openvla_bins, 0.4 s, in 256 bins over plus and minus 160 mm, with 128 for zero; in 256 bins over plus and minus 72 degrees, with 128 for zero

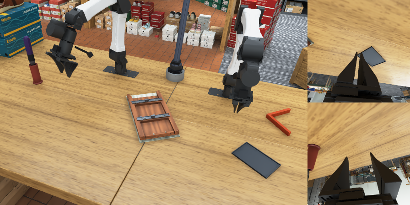R -408 -138 1198, -37 91 19, 74 42 -52, 58. L 323 30 1014, -9 92 39, 96 18 -20, 8. Camera 725, 3 -81 -59

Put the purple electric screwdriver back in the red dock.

187 139 122 150 118 101 198 128 128 128 128 128 128 28
